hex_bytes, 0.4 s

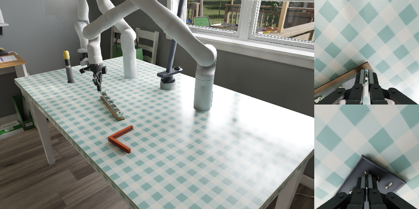R -536 550 1809, 0 99 12, -100 0 2, 2. L -338 512 1275, 2 100 1, 4 -1 100, 5. Camera 1339, 0 44 90, 100 1 0

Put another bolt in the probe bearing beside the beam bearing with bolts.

800800800800800800FFF7F67FF837800800800FFF
